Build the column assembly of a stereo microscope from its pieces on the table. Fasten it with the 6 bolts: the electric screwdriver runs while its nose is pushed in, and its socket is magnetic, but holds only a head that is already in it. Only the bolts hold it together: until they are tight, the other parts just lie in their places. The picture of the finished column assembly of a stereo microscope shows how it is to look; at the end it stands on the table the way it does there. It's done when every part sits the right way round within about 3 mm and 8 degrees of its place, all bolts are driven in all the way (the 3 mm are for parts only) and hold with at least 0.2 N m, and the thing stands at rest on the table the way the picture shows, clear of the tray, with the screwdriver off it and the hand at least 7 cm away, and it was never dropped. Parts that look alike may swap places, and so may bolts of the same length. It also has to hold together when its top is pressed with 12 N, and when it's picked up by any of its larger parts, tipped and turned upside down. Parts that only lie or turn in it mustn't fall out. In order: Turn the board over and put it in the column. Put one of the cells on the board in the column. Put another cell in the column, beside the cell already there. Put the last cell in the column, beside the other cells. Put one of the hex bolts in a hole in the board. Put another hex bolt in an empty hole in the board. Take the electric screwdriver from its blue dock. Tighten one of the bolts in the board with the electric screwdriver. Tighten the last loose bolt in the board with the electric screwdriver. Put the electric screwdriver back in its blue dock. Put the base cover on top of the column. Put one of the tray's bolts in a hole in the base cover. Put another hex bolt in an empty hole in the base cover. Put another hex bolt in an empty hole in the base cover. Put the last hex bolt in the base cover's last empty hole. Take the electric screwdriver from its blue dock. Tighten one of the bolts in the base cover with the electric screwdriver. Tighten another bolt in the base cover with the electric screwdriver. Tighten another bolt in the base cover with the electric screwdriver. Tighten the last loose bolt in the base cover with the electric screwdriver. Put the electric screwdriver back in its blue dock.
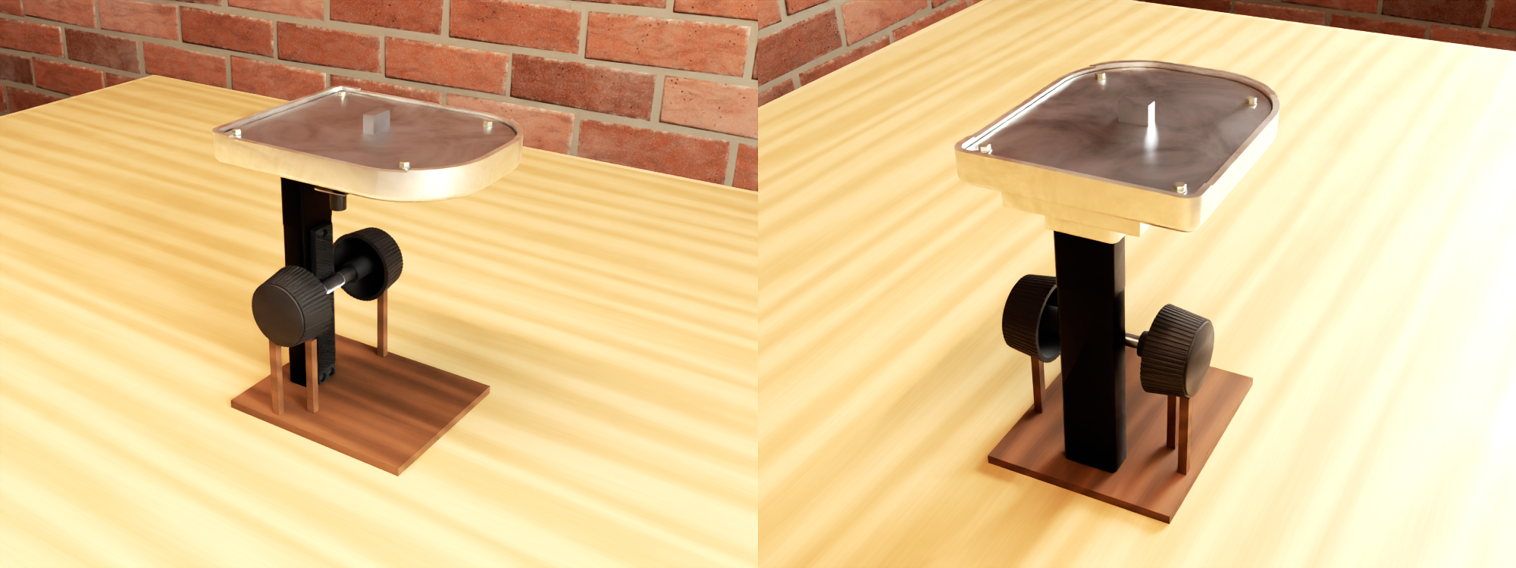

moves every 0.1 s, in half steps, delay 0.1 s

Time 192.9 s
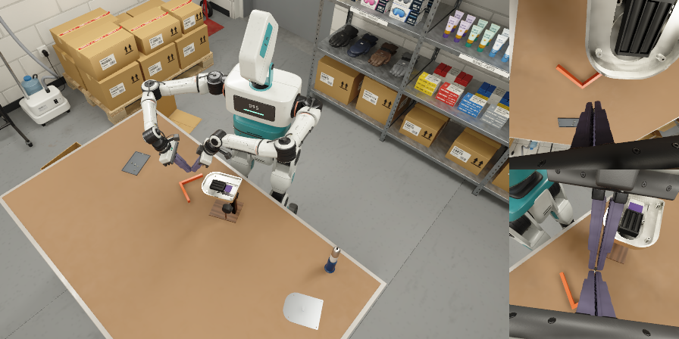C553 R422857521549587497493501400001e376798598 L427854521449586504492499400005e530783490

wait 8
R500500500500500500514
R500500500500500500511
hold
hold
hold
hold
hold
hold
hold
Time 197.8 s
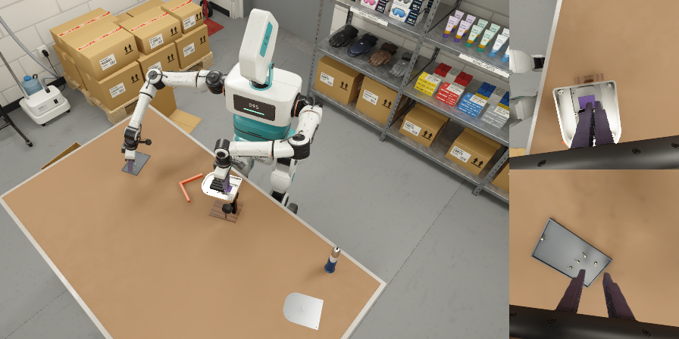C553 R332898558473596498512501401036e377801622 L468849491500600499468499405005e543775487

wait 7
L500504500
L500508502
L500514502
L498516500
L498514500
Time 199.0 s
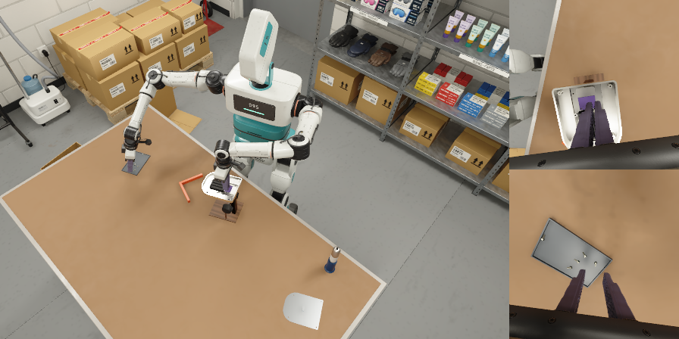C553 R332898558473596498511501401036e377801622 L468852491500600499468499405005e542776486

L500512500
L500508500
L500506500
hold
L500504502
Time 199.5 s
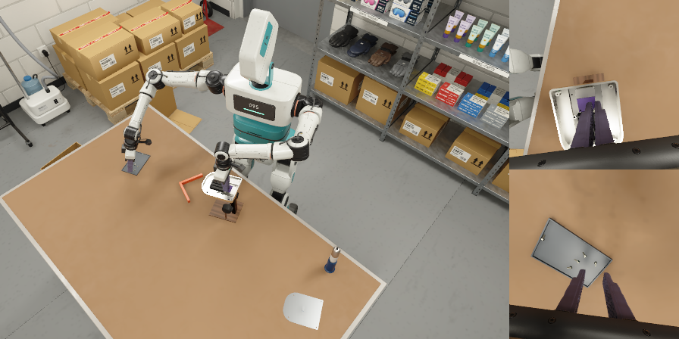C553 R332898558473596498512501401036e377801622 L468854491500600499468499405005e542777486

L498502500
hold
L500502498
hold
L502502500
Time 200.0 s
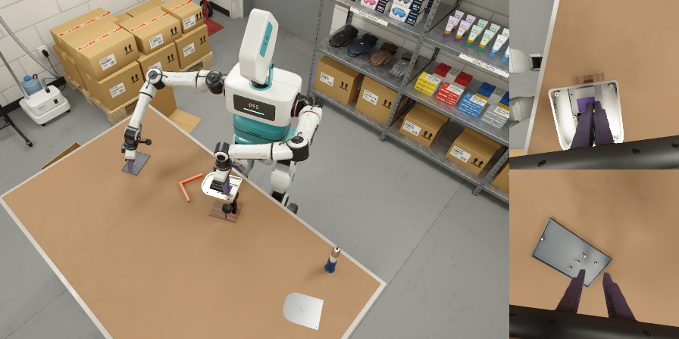C553 R332898558473596498512501401036e377801622 L467854491500600499468499405005e542778486

hold
hold
L500502502
hold
L500500500
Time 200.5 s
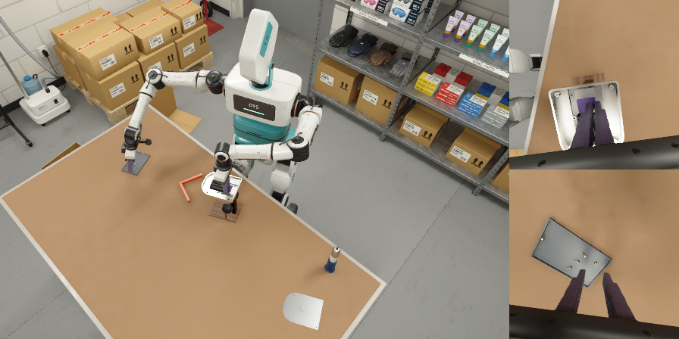C553 R332898558473596498512501401036e377801622 L468855492500600499468499405005e542778486

hold
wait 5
L502502500
L500502500
hold
L498502502
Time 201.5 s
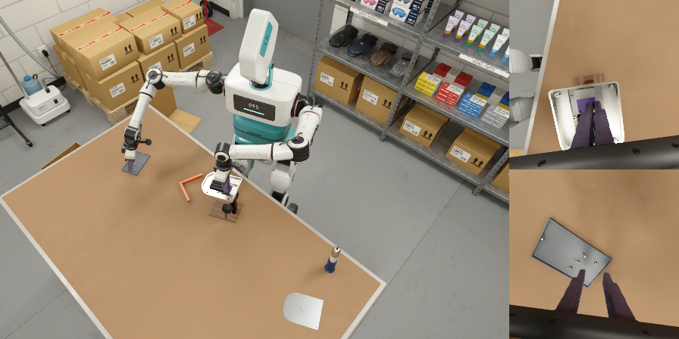C553 R332898558473596498512501401036e377801622 L468855491500600499468499405005e542778486

hold
L498502500
L500502498
hold
hold
